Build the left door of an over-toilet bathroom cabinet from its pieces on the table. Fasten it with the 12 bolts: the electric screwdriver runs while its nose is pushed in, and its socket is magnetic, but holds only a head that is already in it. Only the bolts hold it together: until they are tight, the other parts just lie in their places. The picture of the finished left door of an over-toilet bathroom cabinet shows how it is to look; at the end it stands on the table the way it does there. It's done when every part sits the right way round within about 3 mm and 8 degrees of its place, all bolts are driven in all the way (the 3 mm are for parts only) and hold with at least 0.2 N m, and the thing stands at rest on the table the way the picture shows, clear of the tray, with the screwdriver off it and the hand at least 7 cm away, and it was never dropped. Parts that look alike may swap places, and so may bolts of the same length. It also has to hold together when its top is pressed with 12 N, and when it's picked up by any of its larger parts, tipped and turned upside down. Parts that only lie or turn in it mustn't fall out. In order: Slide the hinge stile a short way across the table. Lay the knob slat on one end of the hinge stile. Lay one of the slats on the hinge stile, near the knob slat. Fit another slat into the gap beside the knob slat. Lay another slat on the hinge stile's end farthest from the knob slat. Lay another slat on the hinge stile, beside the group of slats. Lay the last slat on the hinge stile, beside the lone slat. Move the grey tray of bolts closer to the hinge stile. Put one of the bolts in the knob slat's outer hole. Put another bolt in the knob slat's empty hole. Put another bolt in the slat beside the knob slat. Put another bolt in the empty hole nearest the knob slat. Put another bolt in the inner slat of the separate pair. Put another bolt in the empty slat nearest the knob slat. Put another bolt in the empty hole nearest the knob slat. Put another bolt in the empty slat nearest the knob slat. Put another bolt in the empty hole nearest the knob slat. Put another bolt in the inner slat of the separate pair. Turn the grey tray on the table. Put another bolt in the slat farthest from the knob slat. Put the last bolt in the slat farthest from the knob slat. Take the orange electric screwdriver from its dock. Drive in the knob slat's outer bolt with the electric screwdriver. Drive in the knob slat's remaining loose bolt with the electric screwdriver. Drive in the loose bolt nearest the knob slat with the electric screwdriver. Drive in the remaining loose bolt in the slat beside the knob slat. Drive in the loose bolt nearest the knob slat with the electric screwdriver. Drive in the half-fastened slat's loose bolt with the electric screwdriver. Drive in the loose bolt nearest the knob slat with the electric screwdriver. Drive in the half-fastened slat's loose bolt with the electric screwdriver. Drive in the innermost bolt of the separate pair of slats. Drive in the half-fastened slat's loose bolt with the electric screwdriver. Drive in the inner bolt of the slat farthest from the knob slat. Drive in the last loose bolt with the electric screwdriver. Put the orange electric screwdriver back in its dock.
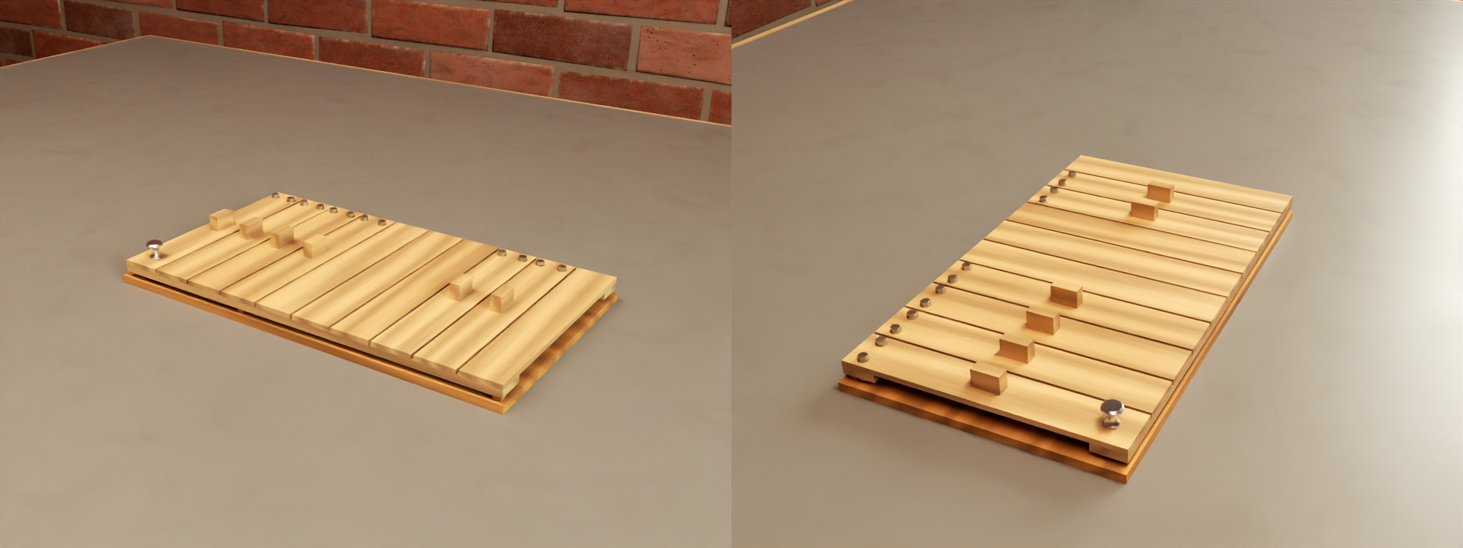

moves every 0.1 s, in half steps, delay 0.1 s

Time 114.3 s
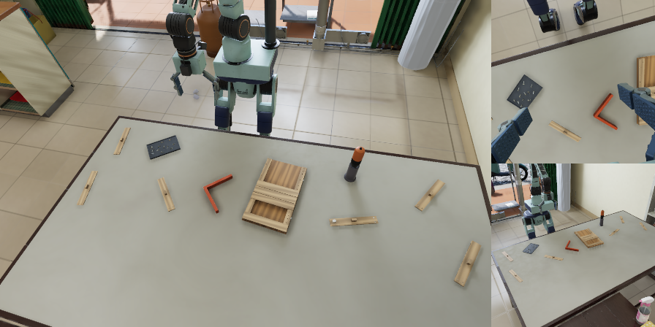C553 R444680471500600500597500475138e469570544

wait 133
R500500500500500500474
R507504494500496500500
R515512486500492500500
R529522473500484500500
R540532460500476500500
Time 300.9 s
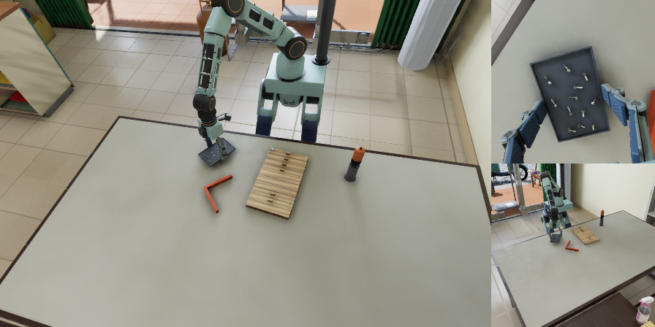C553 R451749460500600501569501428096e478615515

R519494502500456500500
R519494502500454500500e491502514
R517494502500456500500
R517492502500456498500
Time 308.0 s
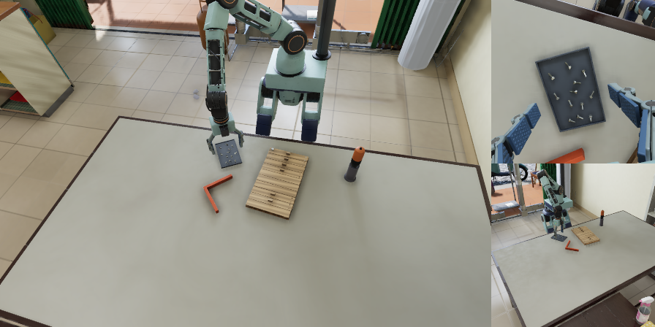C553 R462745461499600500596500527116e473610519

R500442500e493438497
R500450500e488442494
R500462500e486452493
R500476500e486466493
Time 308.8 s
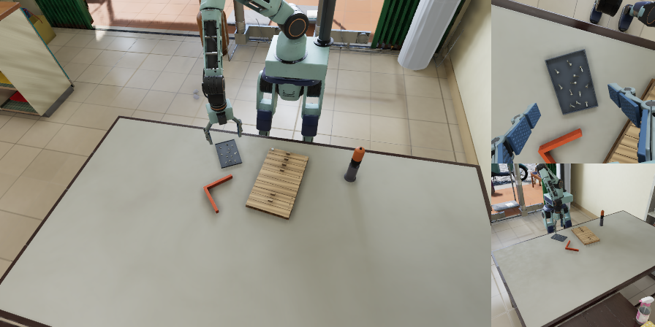C553 R462730462500600501596500527116e473595519

hold
hold
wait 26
R500500500500500500460
R500500500498504500460
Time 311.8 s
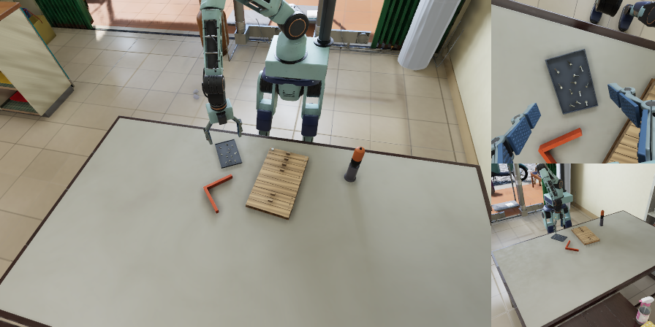C553 R462730462499600500596500527116e473595519

R500502500498510500460
R499502502496518499460
R497502503494526499460
R495504505494538499460
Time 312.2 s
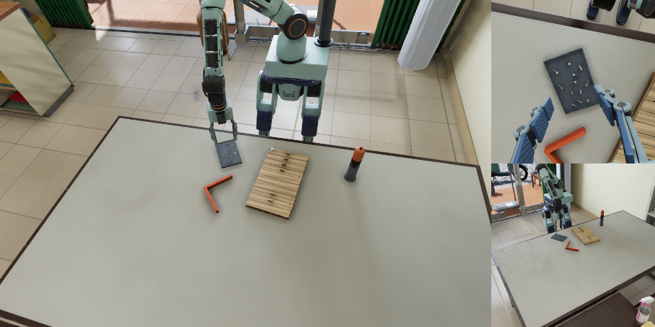C553 R462730462500600498599501516066e473594519

R497504507492546500460
R496504507490550500468
R494504510490552500500
R494504512490552502500
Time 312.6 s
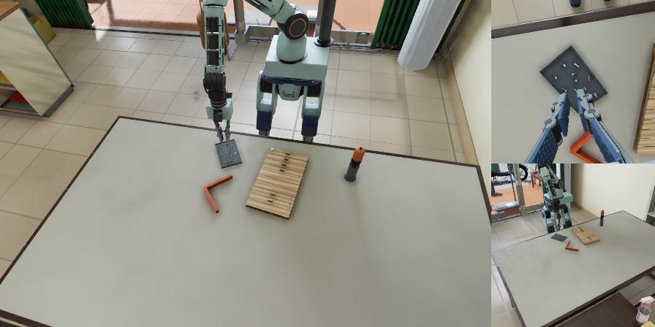C553 R461731463498600492598501481011e476591519

R496504511491552504500
R498506511491552506500
R498508511491554506500
R500506510491554506500
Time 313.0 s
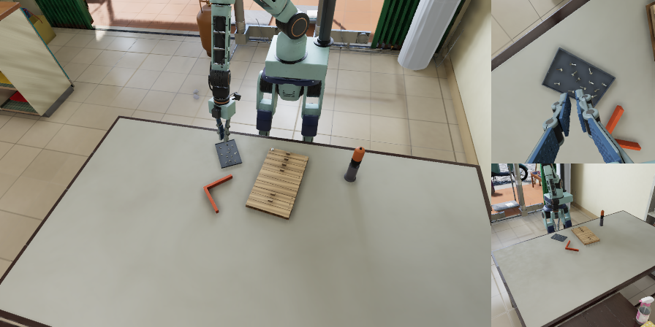C553 R461733465490599487583501444012e484586514

R500504510492554508500
R500504510494552510500
R500502508496554509500
R500502508496554509500
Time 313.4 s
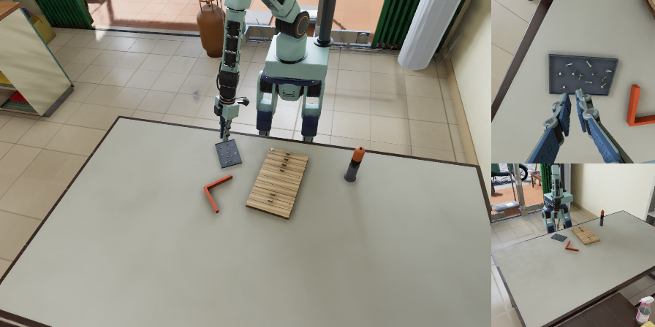C553 R461734467478597488549500413012e502584497

R500506508496554511500
R500506508499552513500
R501504506499552513500
R501504506501554512500
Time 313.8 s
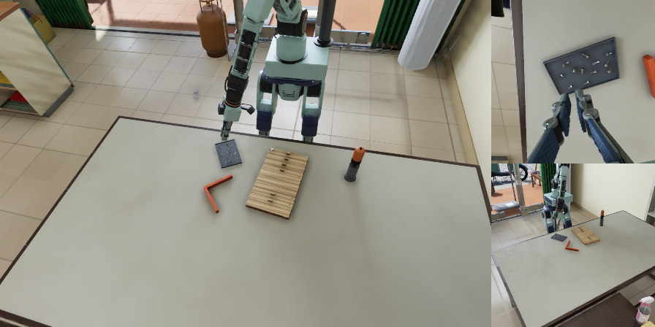C553 R462735469467594496510500401012e518588484

R502506508501554512500
R502508508503552512500
R502508508505552511500e551538462
R504508507505554511500
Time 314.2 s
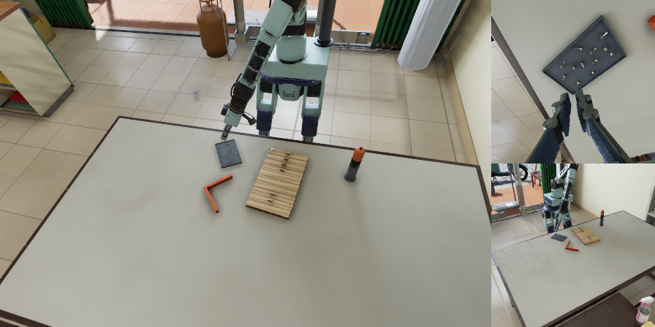C553 R462736470461592511474500403012e529594476

R502508508504552509500
R503510505504548507500
R501510504506540507500
R500512502505530505500
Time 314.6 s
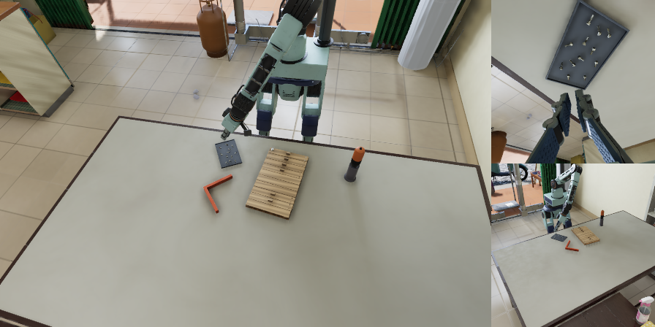C553 R462739471463588530438501422012e536605467

R500512502503522503500
R501512504500514502500
R502508501500506502500
R500504500
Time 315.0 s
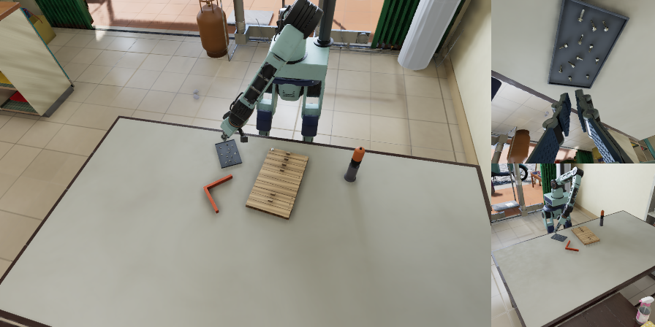C553 R462741471466587535429500430012e536608465

hold
hold
hold
hold
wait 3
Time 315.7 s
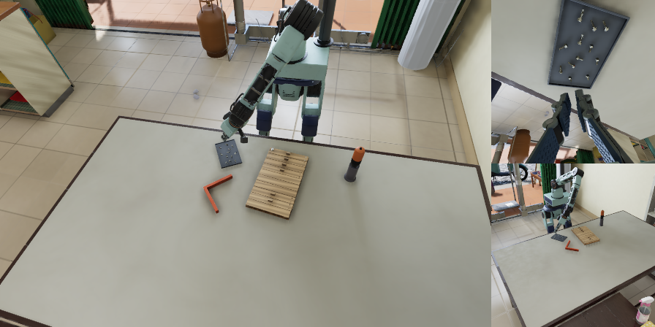C553 R462741471465587536429500430012e537609465

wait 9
R500502500503500503500
R501506498508500506500
R501512498513500513500
R500518500521500520500
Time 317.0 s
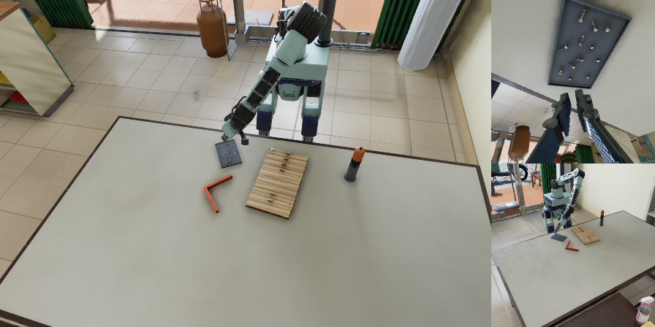C553 R462742471461583540429501430012e542615462

R502524500527500527500
R503526497530500530500
R503526495527500527500
R500524498521500522500
